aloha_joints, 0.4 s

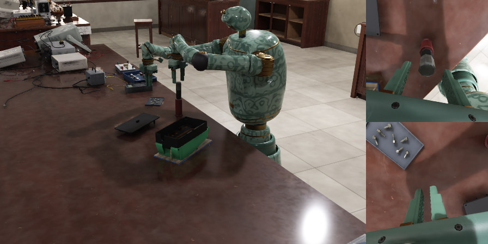R joints 88 33 -61 80 125 -136 -119, 596 -229 157, 0 1 -100, -52 86 1, 13. L joints 109 -1 -83 85 136 -120 71, 455 -77 212, -1 0 -100, -83 -56 1, 56. Torso joints 230. Base. Camera 990 2049 843, -24 -90 -37, -97 26 -1
[1.895, -0.018, -1.451, 1.480, 2.377, -2.091, 1.247, 0.51, 1.530, 0.582, -1.070, 1.399, 2.178, -2.372, -2.075, 0.12, 0.230, 0.000, 0.000, 0.000]

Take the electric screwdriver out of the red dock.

[1.781, -0.010, -1.491, 1.514, 2.229, -2.021, 1.222, 0.51, 1.530, 0.583, -1.070, 1.399, 2.178, -2.372, -2.075, 0.12, 0.230, 0.000, 0.000, 0.000]
